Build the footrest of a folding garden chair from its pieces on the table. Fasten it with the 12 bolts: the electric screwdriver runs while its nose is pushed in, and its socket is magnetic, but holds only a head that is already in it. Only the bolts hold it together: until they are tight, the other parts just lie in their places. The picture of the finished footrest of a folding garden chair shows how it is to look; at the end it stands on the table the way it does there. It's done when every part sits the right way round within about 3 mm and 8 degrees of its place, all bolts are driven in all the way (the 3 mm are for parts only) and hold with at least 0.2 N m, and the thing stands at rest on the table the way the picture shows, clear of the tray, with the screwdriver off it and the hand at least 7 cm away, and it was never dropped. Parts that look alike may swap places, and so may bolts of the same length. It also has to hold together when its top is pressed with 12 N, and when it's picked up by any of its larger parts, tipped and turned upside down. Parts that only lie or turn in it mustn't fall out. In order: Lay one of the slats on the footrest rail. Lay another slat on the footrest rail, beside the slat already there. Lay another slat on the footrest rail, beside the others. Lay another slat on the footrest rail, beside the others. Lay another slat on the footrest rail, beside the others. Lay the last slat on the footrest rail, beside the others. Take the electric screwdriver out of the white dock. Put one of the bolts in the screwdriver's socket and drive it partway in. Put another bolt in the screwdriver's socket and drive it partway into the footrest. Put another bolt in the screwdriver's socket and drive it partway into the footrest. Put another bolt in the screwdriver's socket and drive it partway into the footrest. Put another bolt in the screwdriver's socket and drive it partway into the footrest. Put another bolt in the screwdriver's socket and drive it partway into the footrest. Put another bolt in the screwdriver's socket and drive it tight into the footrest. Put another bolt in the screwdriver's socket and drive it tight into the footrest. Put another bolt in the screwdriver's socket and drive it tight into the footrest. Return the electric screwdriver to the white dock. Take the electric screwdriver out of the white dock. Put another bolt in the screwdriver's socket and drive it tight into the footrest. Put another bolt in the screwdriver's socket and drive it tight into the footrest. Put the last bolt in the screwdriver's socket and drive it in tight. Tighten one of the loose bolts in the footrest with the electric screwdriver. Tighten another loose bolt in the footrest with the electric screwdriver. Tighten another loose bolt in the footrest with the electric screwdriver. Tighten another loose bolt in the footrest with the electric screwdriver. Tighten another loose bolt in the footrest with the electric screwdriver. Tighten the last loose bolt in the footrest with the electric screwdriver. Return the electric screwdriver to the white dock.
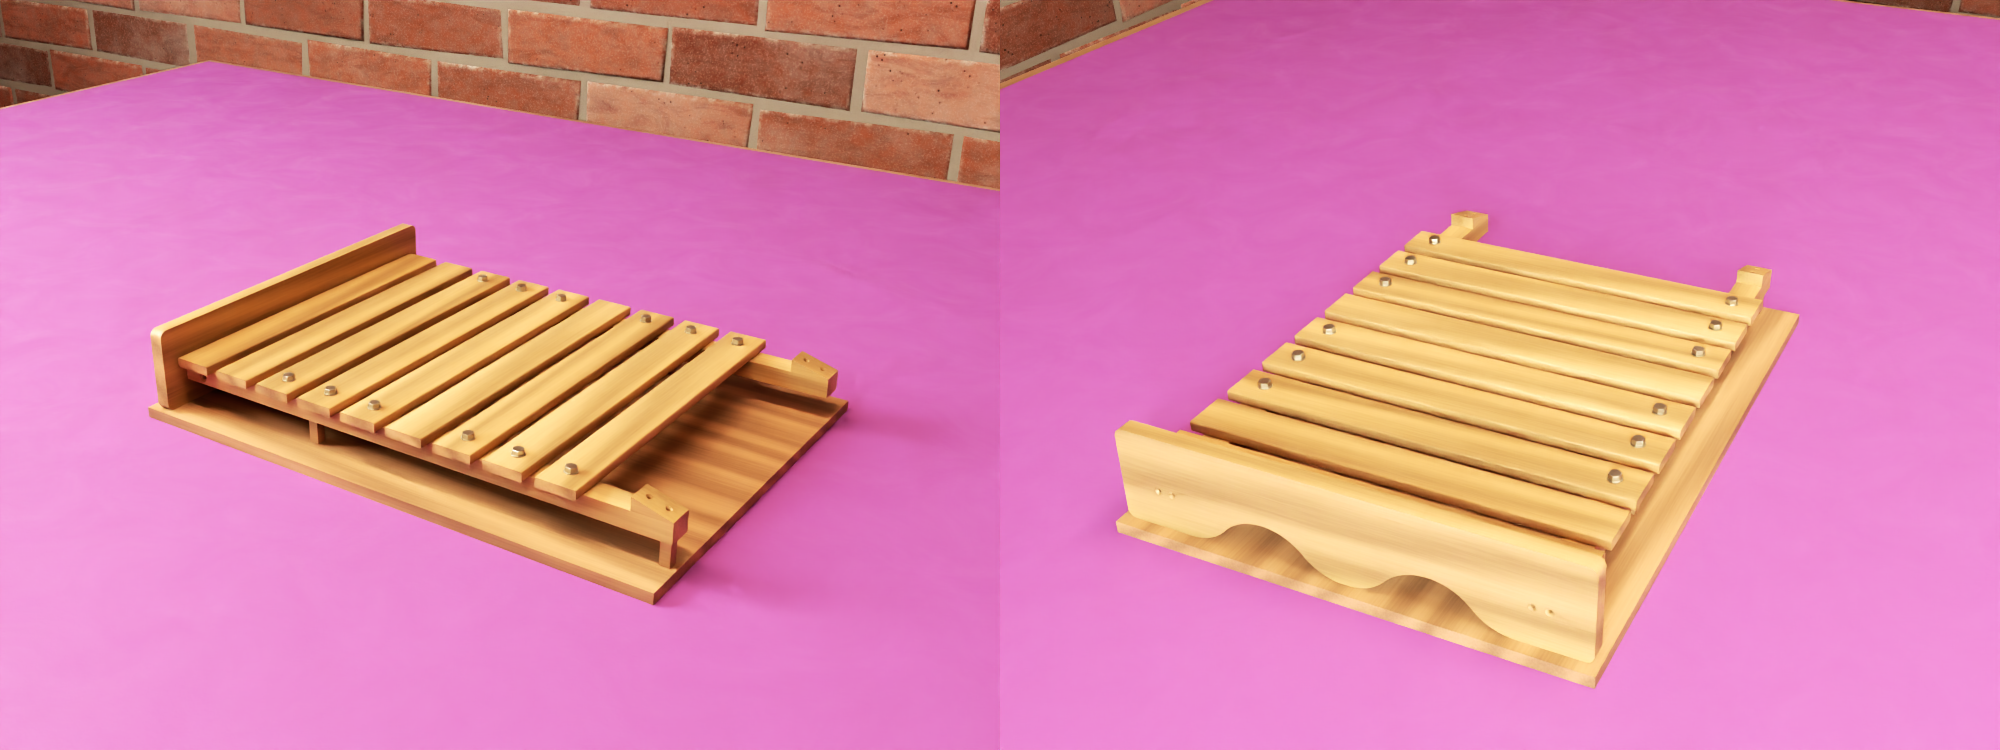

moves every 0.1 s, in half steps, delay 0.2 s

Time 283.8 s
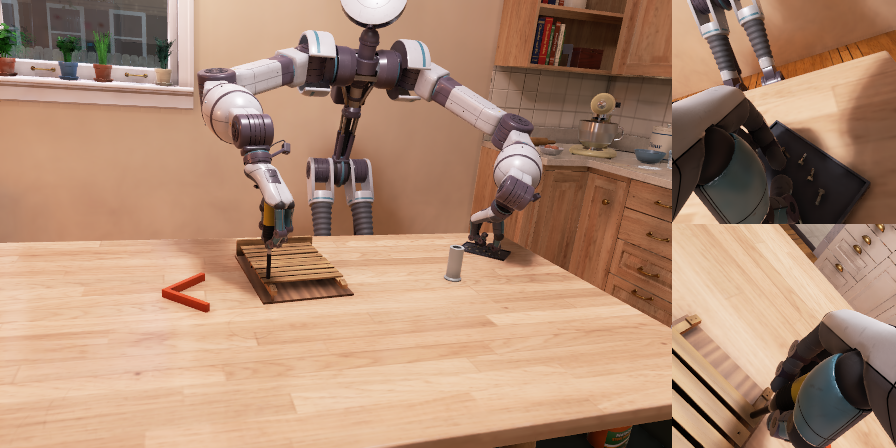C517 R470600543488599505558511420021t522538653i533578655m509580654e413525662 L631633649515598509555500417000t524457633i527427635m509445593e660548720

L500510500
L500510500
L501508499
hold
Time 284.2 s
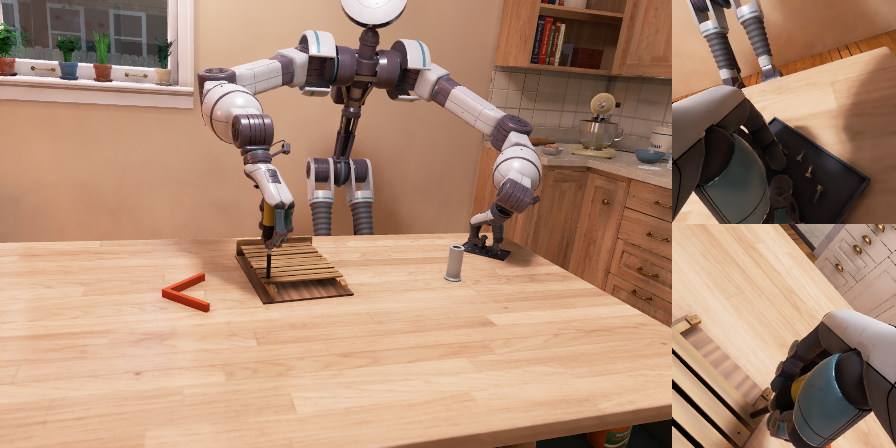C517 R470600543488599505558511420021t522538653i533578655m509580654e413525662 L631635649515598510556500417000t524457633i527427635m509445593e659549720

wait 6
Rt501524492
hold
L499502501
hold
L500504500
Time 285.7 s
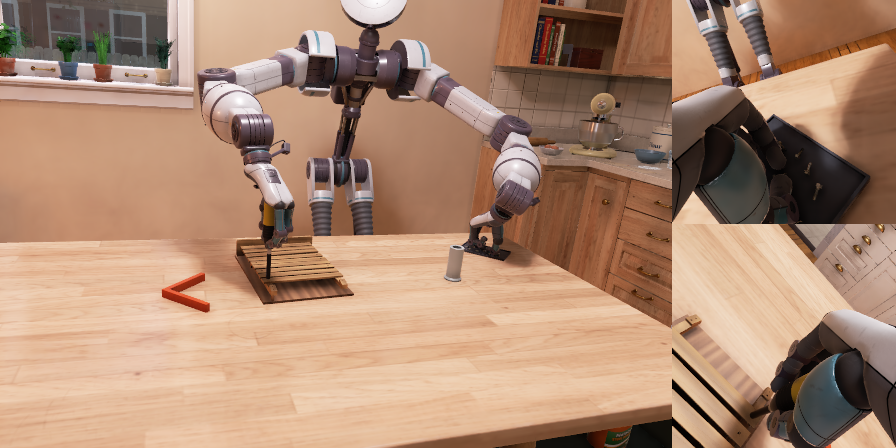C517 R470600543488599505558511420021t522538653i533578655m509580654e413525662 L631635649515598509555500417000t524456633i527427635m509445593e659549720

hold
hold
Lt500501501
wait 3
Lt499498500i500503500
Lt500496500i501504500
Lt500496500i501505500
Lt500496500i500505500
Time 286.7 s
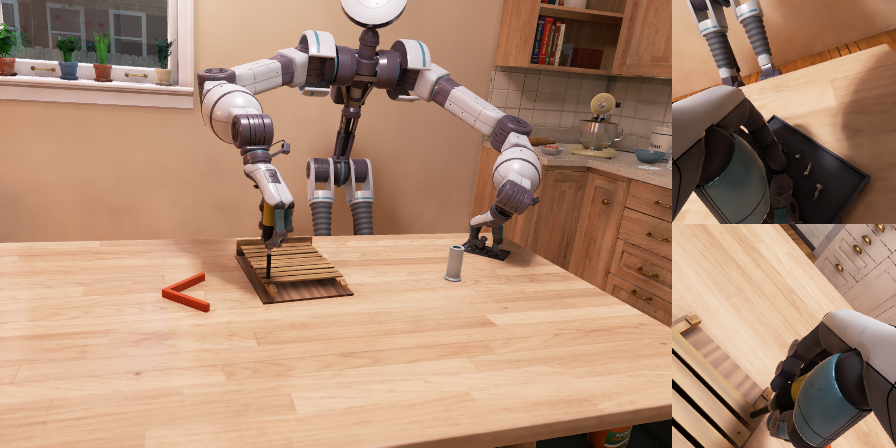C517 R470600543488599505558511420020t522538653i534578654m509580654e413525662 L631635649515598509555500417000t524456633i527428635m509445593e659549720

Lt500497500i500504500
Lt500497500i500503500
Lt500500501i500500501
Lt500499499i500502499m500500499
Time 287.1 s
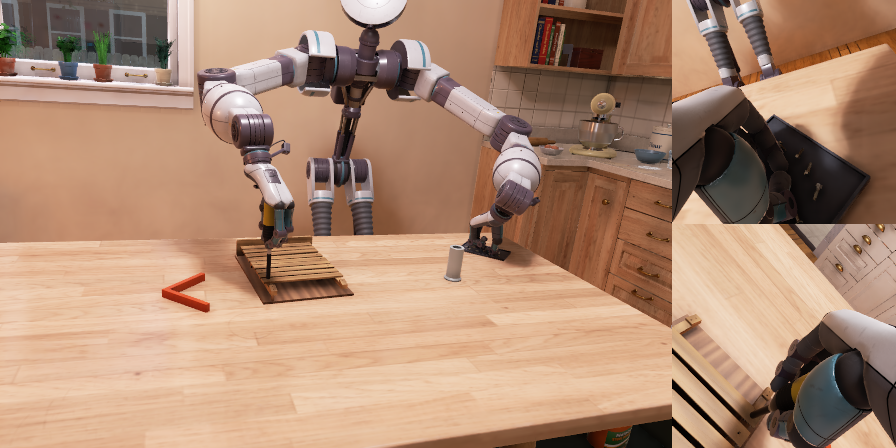C517 R470600543488599505558511420020t522538653i534578654m509580654e413525662 L631635649515598509555500417000t524451633i528433635m509445593e659549720

Lt501497498i501505498m500501496
hold
Lm500500496
Lm500500496
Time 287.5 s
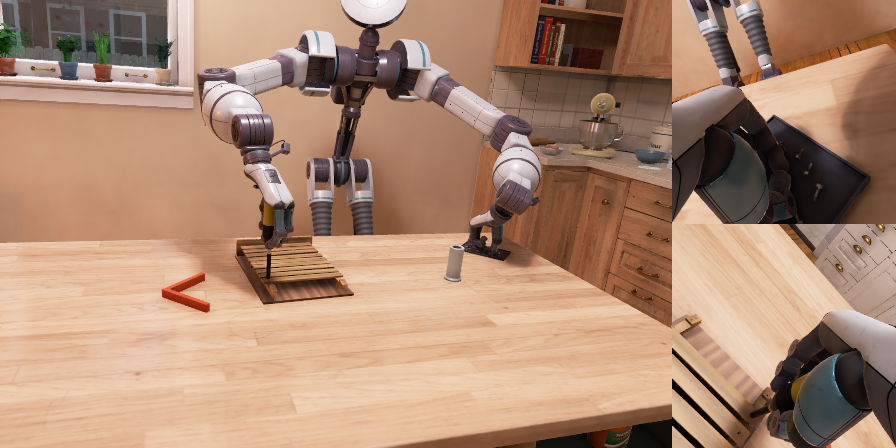C517 R470600543488599505558511420020t522538653i534578654m509580654e413525662 L631635649515598509555500417000t524451633i528434635m509446591e659549720

Lt500496498m500500496
Lm500500496
Lm500500496
Lm500500496
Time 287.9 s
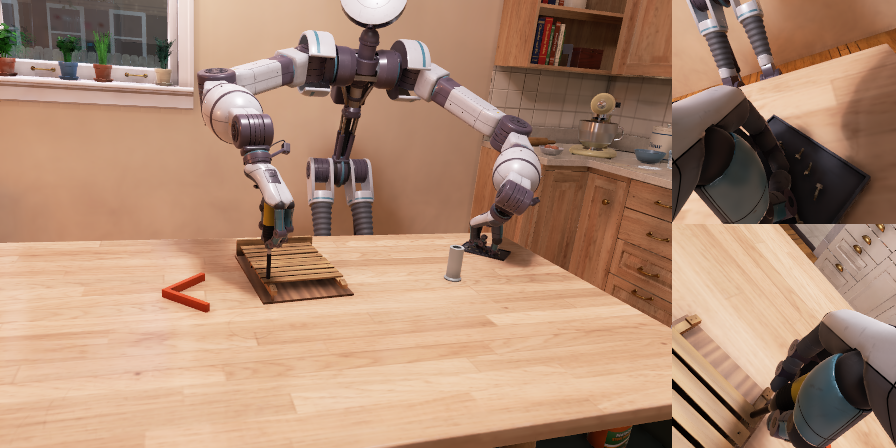C517 R470600543488599505558511420020t522538653i534578654m509580654e413525662 L631635649515598509555500417000t524451633i528435635m509446586e659549720

L500498500m500500496
L500490500
L500484500m500499498
L500482500m500499498
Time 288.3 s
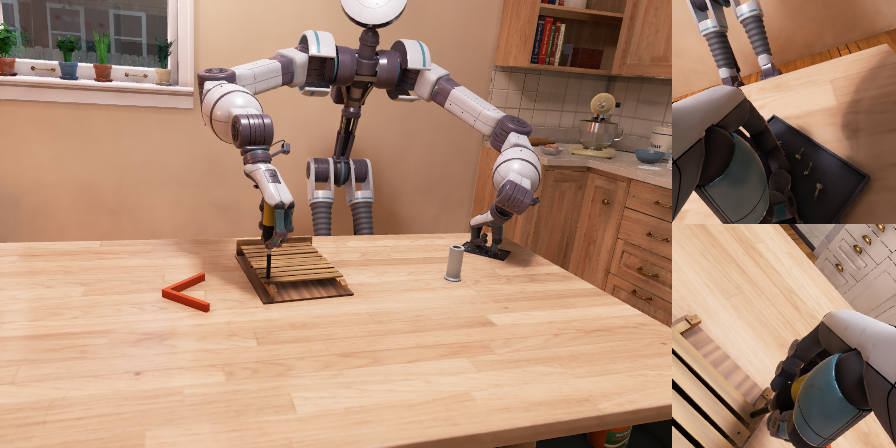C517 R470600543488599505558511420020t522538653i534578654m509580654e413525662 L631635649515598509555500417000t524451633i528435635m509446581e659549720

L500486503501498501500m500498498
Lm500499499
hold
hold
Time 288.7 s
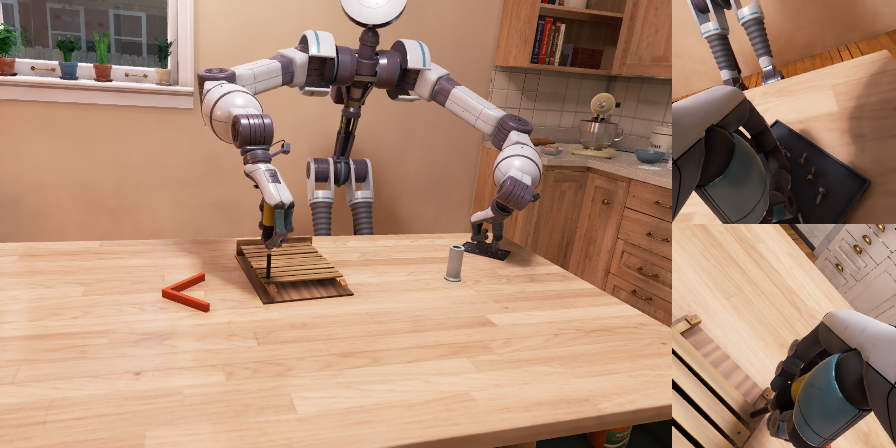C517 R470600543488599505558511420020t522538653i534578654m509580654e413525662 L631632649514599510556500417000t524451633i528435635m509444578e660548720

hold
L500500500
hold
hold
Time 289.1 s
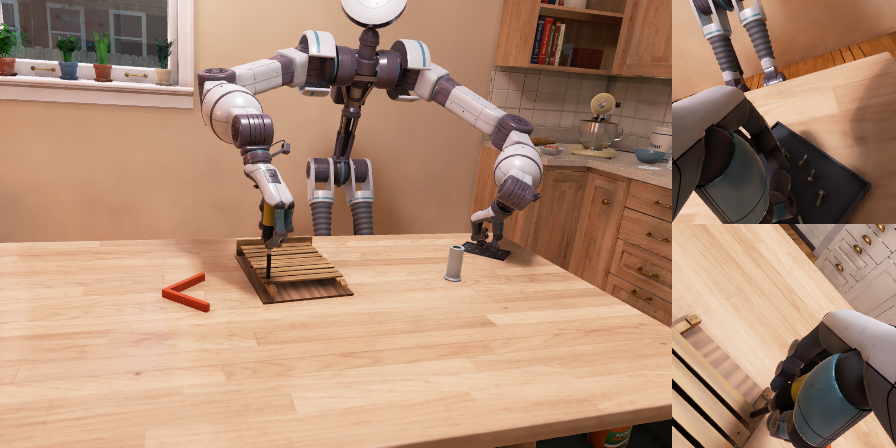C517 R470600543488599505558511420020t522538653i534578654m509580654e413525662 L631632649514599510556500417000t524451633i528435635m509444578e660548720

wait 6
R503498503497500503500 L499492499
R509500508492500509500 L499480496500500497500
R518502514488500516500 L496470493498498489500
R523504520485500522500 L492470491496494477500
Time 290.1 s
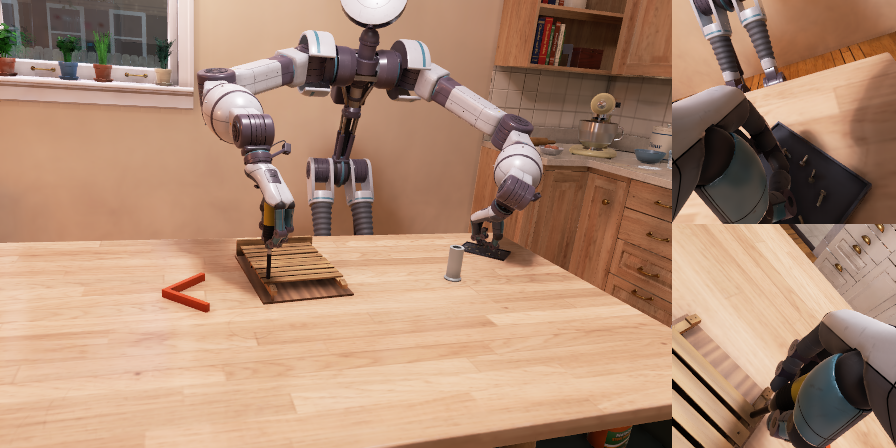C517 R471600544486599503558511419020t522538653i534578654m509580654e412525662 L631630649515598510556500417000t524451633i528435635m509444578e660547720

R524506521482500524500 L489476491493490468500
R523508520482500524500 L491480490492488464500
R522510518482500522500 L489484491491488463500
R520510517485500522500 L489486491489486464500
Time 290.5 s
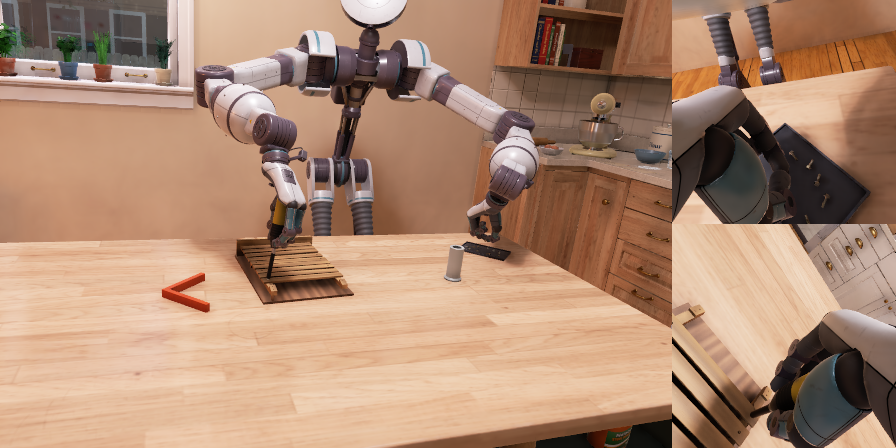C517 R475601547470595492556511418020t522539653i534578654m509580654e410524663 L630625647533594507560485421000t524451633i528435635m509444578e660544718

R516510512488500516500 L489484491488486465500e495482486
R509506508494500511500 L491486490488486465500
R504500504 L489488488485488465500
R503494503 L488490489484488466500
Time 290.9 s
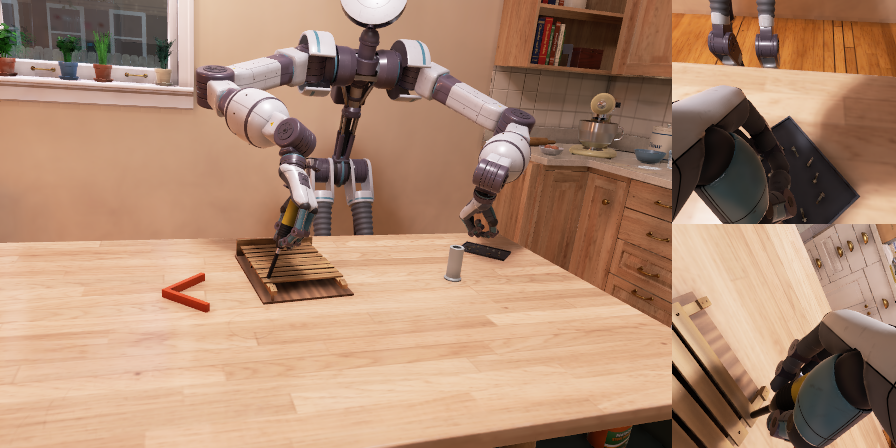C517 R478602549459590483555510417020t522539653i534578654m509580654e411524663 L629621645555584504560464429000t524451633i528435635m509444578e659541716

R503484503 L491486490481488466500
R505472503503500497500 L491486490479488468500t501496498
R504470502 L492488491478488469500
L492488488478488472500
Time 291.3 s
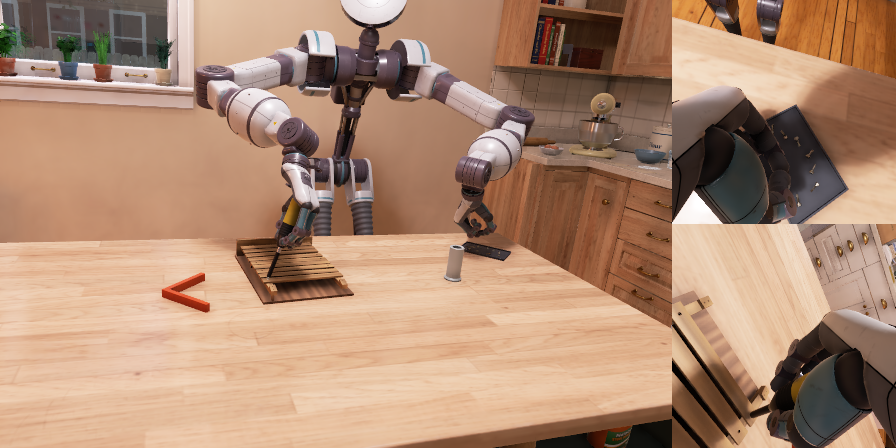C517 R478600550459590484555510417020t522539653i534578654m509580654e410523663 L627619643573569500555441440000t524451633i528435635m509444578e657540713

R508482500501500499500e502488496 L491490487475488472500
R518464500 L491490484473488473500
R535440501502502496500 L490490485470488476500e494492490
R550432509503506495500 L491490487470490476500
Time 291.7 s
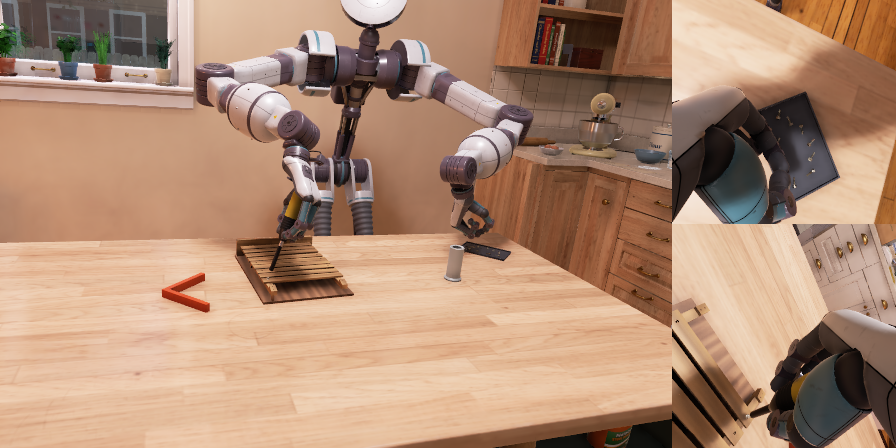C517 R480595550460590485555510417020t522539653i534578654m509580654e411521662 L626616640585552496546422457000t524451633i528435635m509444578e655539711

R563436516503510492500 L491490487469490477500
R568446520505512490500 L491492487469492480500
R569456524508512491500e529484482 L491492484467492481500
R572456527508512491500 L491490484466492482500
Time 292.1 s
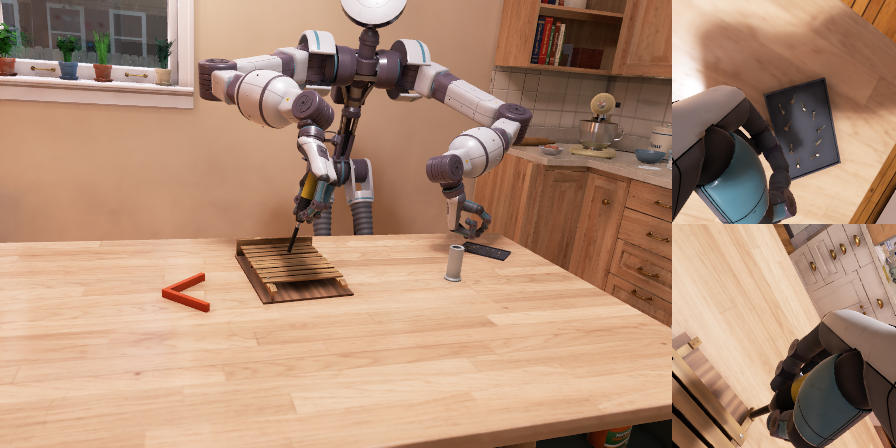C517 R491583552464593489551509414020t522539653i534578654m509580654e415518659 L625613637593537493535409478000t524451633i528435635m509444578e654538709

R575458530505510490500 L491488484464494484500
R575462533503510492500 L492490485464494484500
R575466533505510493500e535490482 L491490484463496485500
R576466531505510493500 L490490482462496488500
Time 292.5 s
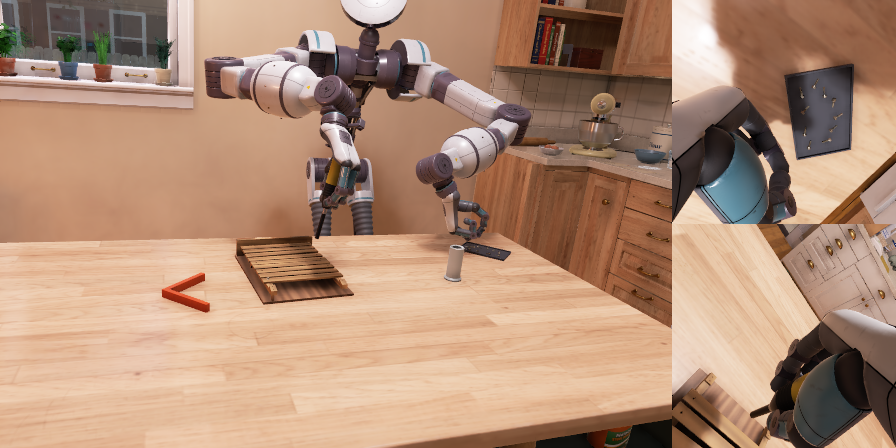C517 R506575558470595495545509411020t522539653i534578654m509580654e421516656 L623611633597524491524403503000t524451633i528435635m509444578e653539708

R578470530503510495500 L493490483462498491500
R579472532503508495500e544492480 L493492483461498492500e503500500
R579474532503508495500 L491490484459500493500
R579474532503508495500 L491488484461500495500
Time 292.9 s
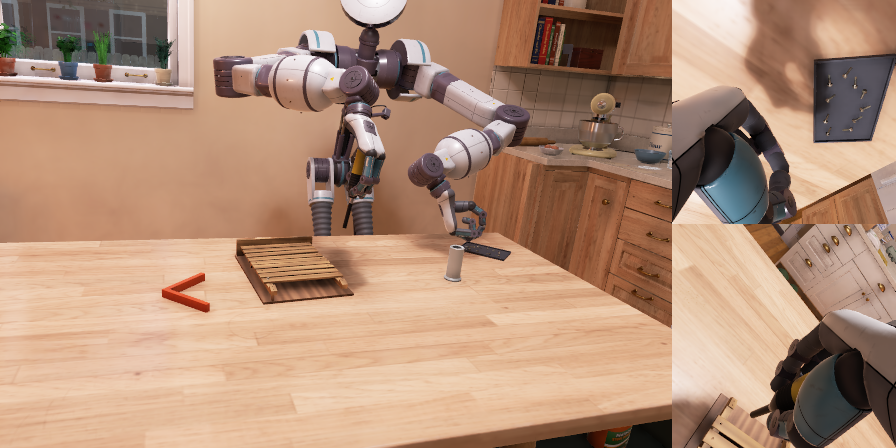C517 R522570564474597499539510409020t522539653i534578654m509580654e429514652 L622608629598514489517406530000t524451633i528435635m509444578e652540708

R580474533503508495500 L492488485460502498500
R582476535503508495500t500524492e555490483 L494490484460502498500
R581478537504510496500 L492490485459504499500
R581476537503510497500 L490488485460504501500
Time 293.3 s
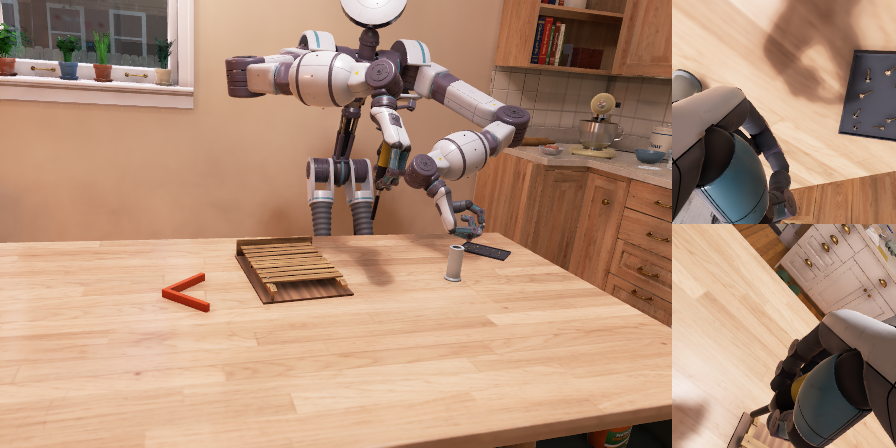C517 R538565571478597503534510407020t522539653i534578654m509580654e439514648 L620606626599509486515418555000t524451633i528435635m509444578e653541709

R579480537502508496500 L491490487462506502500
R579478537502508496500e555492486 L492488485460508503500
R577478539503508495500 L494488487461508505500e515504514
R578480540502508496500 L494488490461510508500
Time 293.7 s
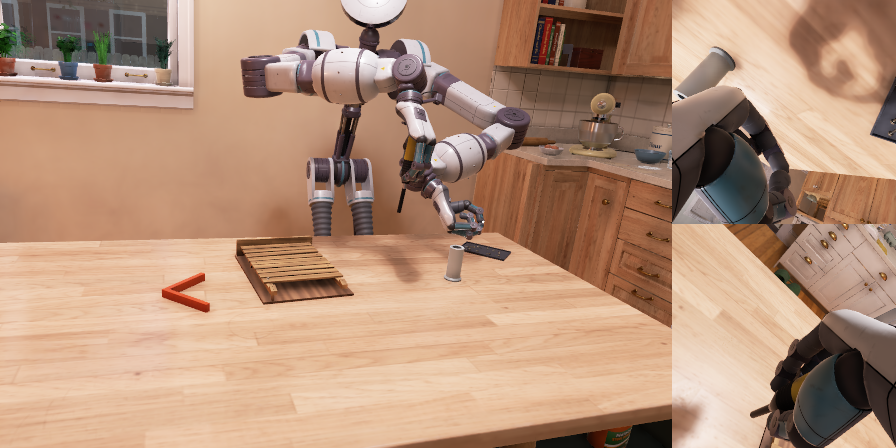C517 R555561578481598506529511405020t522539653i534578654m509580654e451512645 L618603622598506481519437575000t524451633i528435635m509444578e655543712

R580480539502508496500 L494484487461510508500
R580484542502510496500 L494490490463512509500
R580488542502510496500e565494495 L491490490464514511500
R577488541502510496500 L494488490464514511500
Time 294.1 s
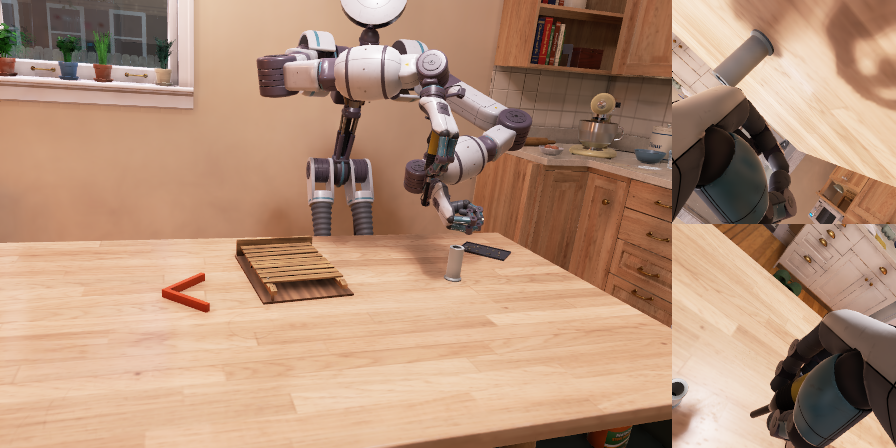C517 R571558586484598508523512403020t522539653i534578654m509580654e463512643 L616601619596507473527460587000t524451633i528435635m509444578e658544715

R577488541502510496500 L492488491465514512500
R577492541502510496500 L493492493465516512500e517506525
R578492540500510497500 L493490493467518514500t501496499
R578492543500510497500e571494504 L496490493467518514500
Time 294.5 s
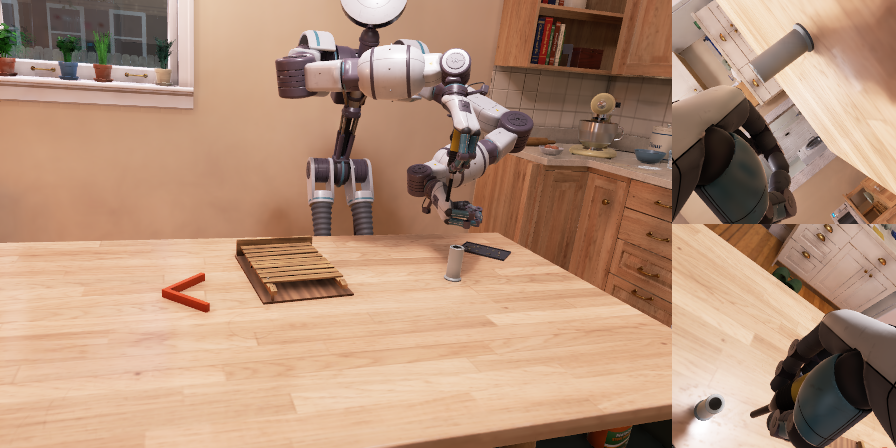C517 R587556594488599511516512402020t522539653i534578654m509580654e477511642 L614599617592508462538485591000t524451633i528435635m509444578e661546720

R577496547502512496500 L495492494468518515500
R574500550500512494500 L495490494468520515500
R572502551499512496500e564502512 L491484492475516511500t501496498
R565512552500510497500 L488484492485510508500
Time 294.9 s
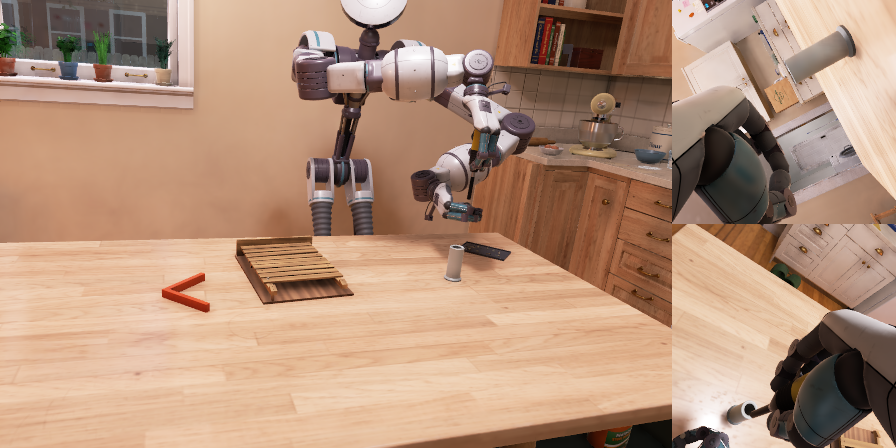C517 R603556603492599512509513401020t522539653i534578654m509580654e491512643 L613596615586508450549510586000t524451633i528435636m509444578e665548726

R552514547499508499500 L485488492
R532518533
R516510518 L499500499499502499500
hold
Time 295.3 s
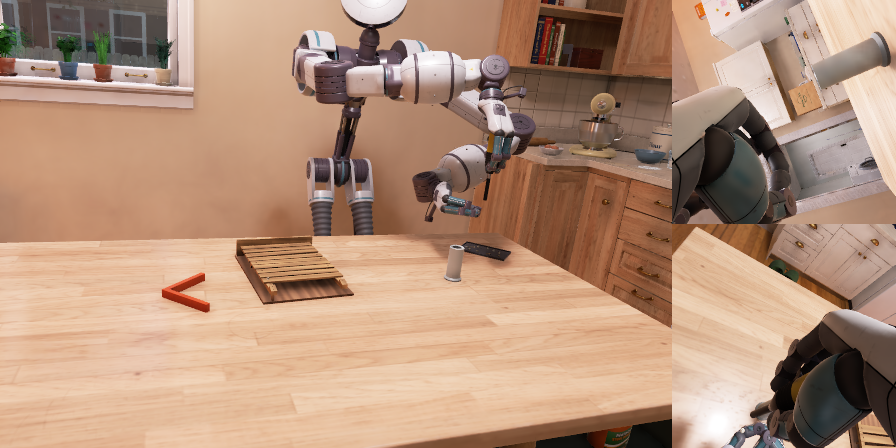C517 R614559611494599512503512401020t522539653i534578654m509580654e502513645 L610594613583508445553518583000t524451633i528435636m509444578e665548726

hold
R500498500501500499500
hold
R500498500
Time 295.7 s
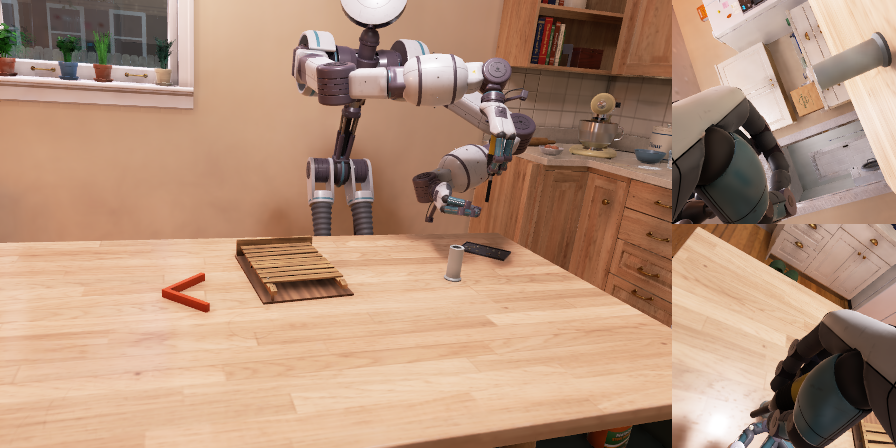C517 R615559612494599512503512401020t522539653i534578654m509580654e502514646 L611594613583507445553518583000t524451633i528435636m509444578e665548727

hold
hold
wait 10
R494502505500504500500
R488510511500512500500
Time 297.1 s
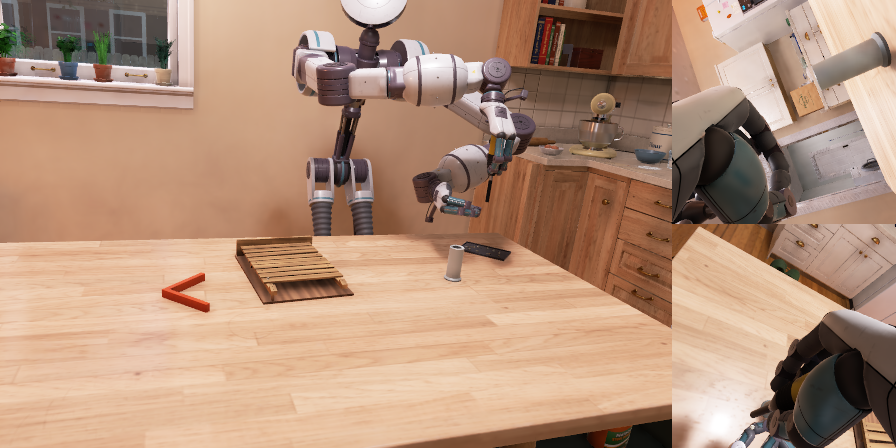C517 R615559612494599513503513401020t522539653i534578654m509580654e502514646 L611594613583507445553518583000t524451633i528435636m509444578e665548727

R485514510500522500500e501506501
R487514509500528500500
R490510506500530500500e513494502
R494514505500528503500e515480502
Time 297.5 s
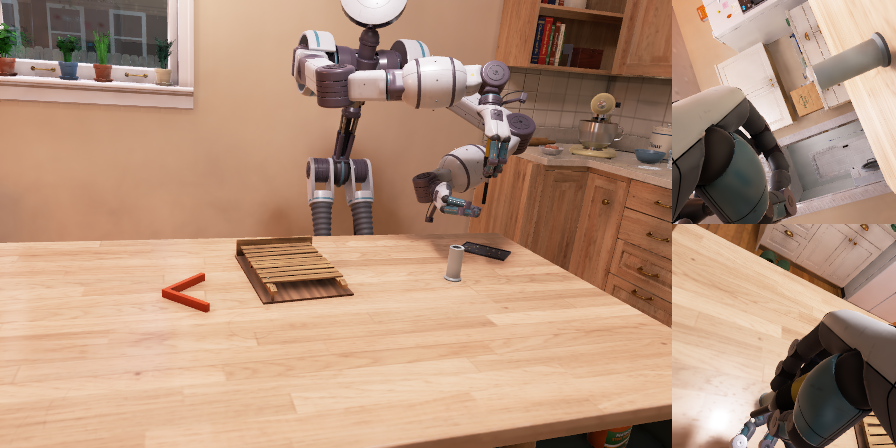C517 R612562614496599513490513401020t522539653i534578654m509580654e502516646 L611594613583507445553518583000t524451633i528435636m509444578e665548727

R496508501500526503500e517470501
R500504500500522500500e518474502 Le500494494
R499504499500518500500e513480502 L499500501
R497502500500514500500e510482502
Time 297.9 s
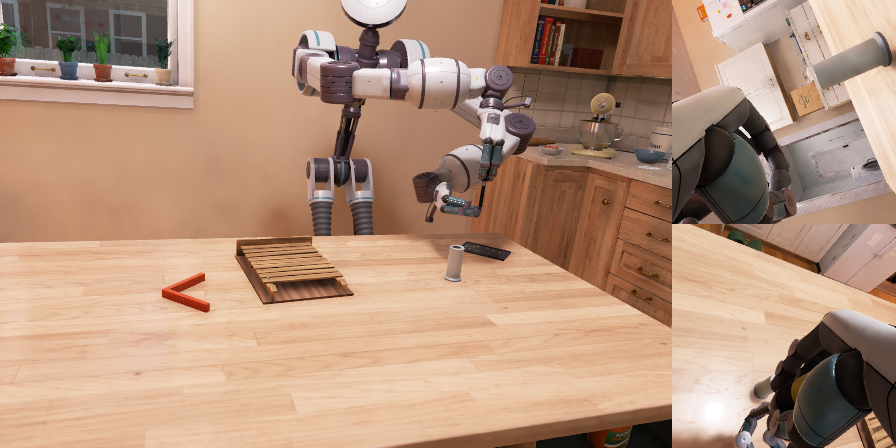C517 R611565615498599514472513405020t522539653i534578654m509580654e505512646 L611594613583507445553518583000t524451633i528435636m509444578e665548726

R496502498500510500500
R497502497500506500500
R499502499
R500502500499502501500
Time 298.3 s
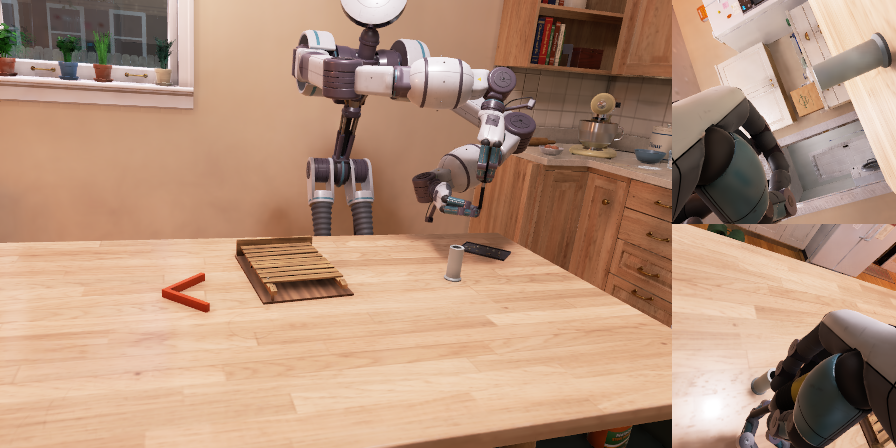C517 R611566614500599514465513407020t522539653i534578654m509580654e506510646 L610594613583507445553518583000t524451633i528435636m509444578e665547726

R500502500499504501500
R497502500 L500498500
R497502500
R500504500
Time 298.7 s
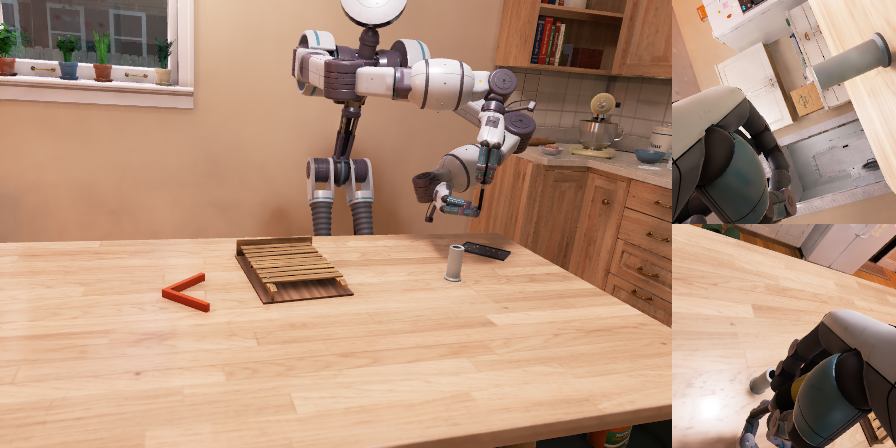C517 R611566614499599513463512408020t522539653i534578654m509580654e507511646 L611594613583507445553518583000t524451633i528435636m509444578e665547726

R500506500
R500506500
R499506501
R499508501
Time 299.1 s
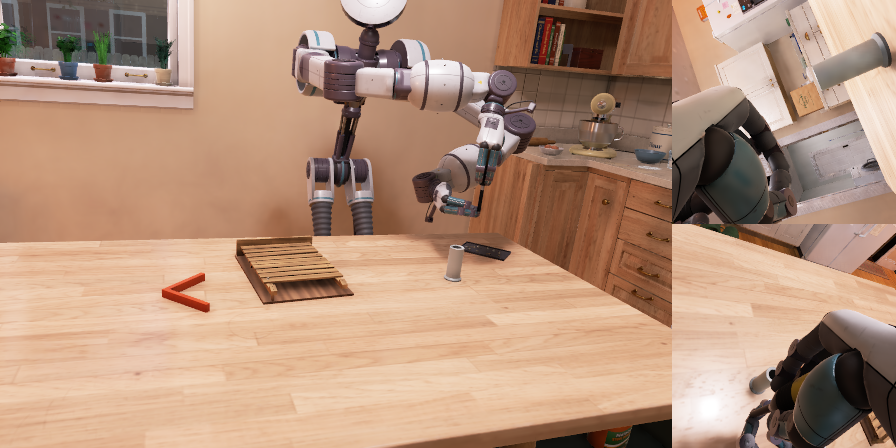C517 R611567614499599513463512408020t522539653i534578654m509580654e507511647 L611594613583507445553518583000t525451633i528435636m509444578e665547726

Ri498492498
hold
hold
hold
hold
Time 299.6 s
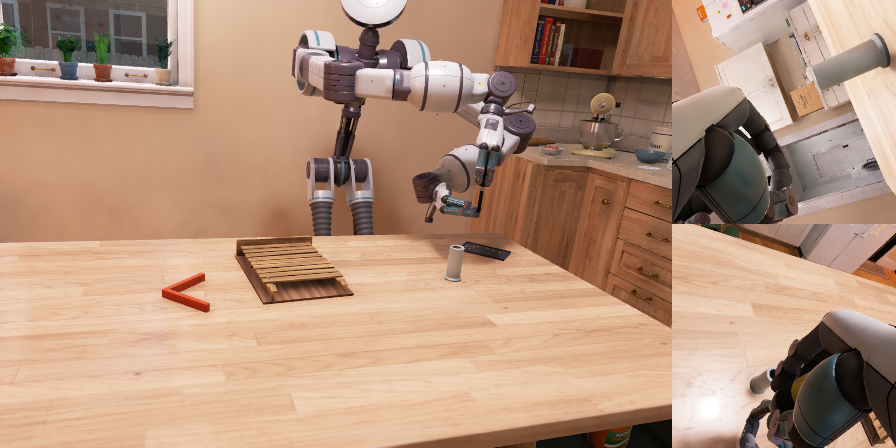C517 R611568614499599513463512408020t522539653i534578654m509580654e506512647 L611594613583507445553518583000t526451633i528435636m509444578e665547726

hold
R500502500
R500500500
R499498501
R499496501
Re499494499
hold
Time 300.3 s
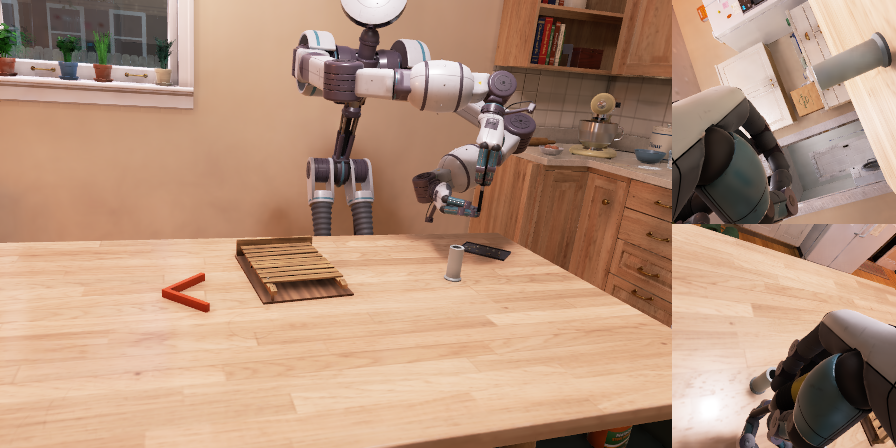C517 R611567614499599513463512408020t522539653i534579654m509580654e506511646 L611594613583507445553518583000t526451633i528435636m509444578e665547726

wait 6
R500498500
hold
R500496500501486501500
R500494503501470501500
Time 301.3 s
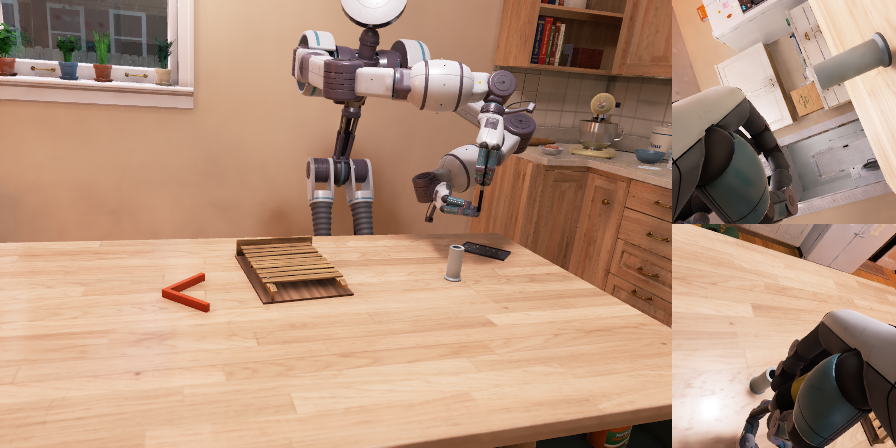C517 R611567614499599513463512408020t522539653i534578654m509580654e506511646 L611594613583507445553518583000t525451633i528435636m509444578e665547726

R499494501500462500500
R499496501501460499500e465492491
R500498503501460499500
R500498503500462500500
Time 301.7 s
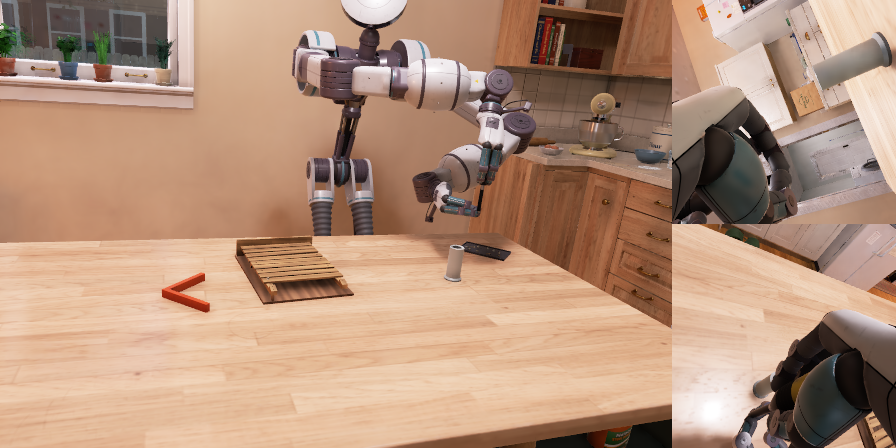C517 R610567614496599513481512402020t522539653i534579654m509580654e501510645 L611594613583507445553518583000t525451633i528435636m509444578e665547726

R500502503499474499500 Lt500496498
R500502500
R500504500
R500506500
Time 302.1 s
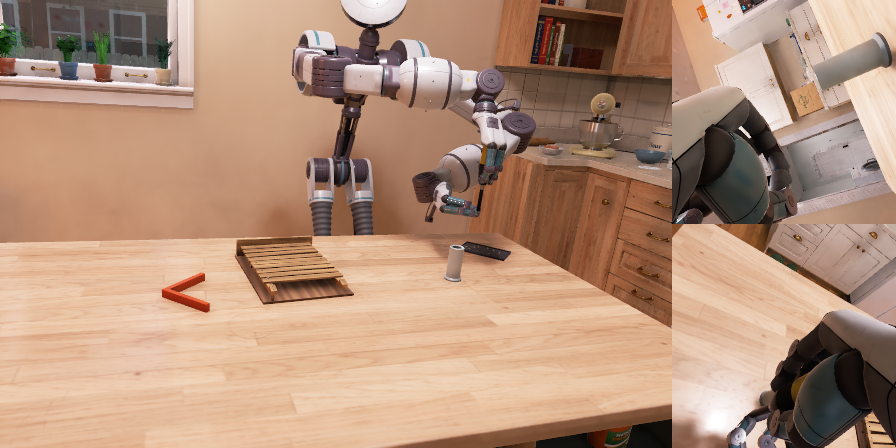C517 R610567614494599512504512401020t522539653i534578654m509580654e497509644 L611594613583507445553518583000t525451633i528435636m509444578e665547726

R500508500
R500508500
hold
R501506501
